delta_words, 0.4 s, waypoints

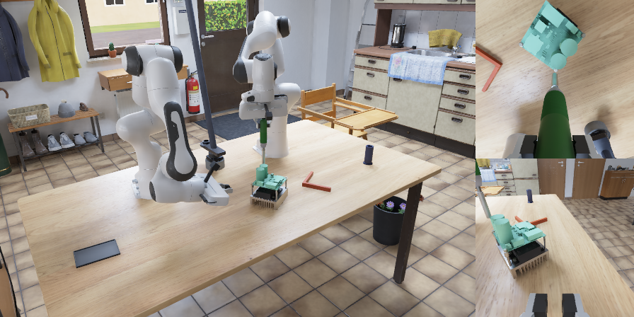R -59 678 1227, 89 21 40, 41 0 -91, 13. L 91 526 1494, 0 100 -1, -99 0 -17, 30. Camera 845, -1 41 91, 100 3 0

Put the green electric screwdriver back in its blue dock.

R away 1 tipaway 0 L right 70 up 40 away 10 ccw 13 close 30
